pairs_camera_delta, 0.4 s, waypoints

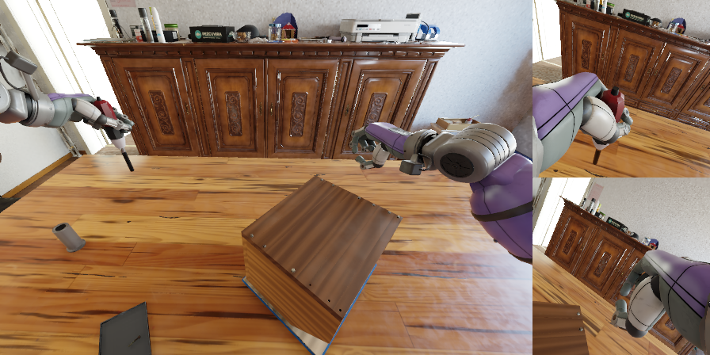R 217 -50 514, -25 41 88, -23 -91 35, 1, tips 18 35 107, 18 59 108, 6 43 74, -10 40 66. L -330 -122 494, 66 33 68, 43 58 -69, 0, tips 16 -41 123, 24 -49 125, 5 -43 120, -10 -44 55. Base. Head -15 37. Camera 569, 0 -80 -60

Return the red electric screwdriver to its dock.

R: position x=+1 y=+0 z=-1 rotation rx=+0.1 ry=-0.1 rz=+0.1 grip=+1 thumb thumb_x=+0 thumb_y=+0 thumb_z=+0 index index_x=+1 index_y=+0 index_z=+0 middle middle_x=+0 middle_y=+0 middle_z=+0 ring ring_x=+0 ring_y=+0 ring_z=+0 | L: position x=+1 y=+0 z=-2 rotation rx=+0.0 ry=-0.1 rz=+0.1 thumb thumb_x=-2 thumb_y=-26 thumb_z=-12 index index_x=-3 index_y=+7 index_z=-3 middle middle_x=-2 middle_y=+17 middle_z=-16 ring ring_x=+0 ring_y=+1 ring_z=+1 | base forward=+49 left=+60 turn_left=+8.1
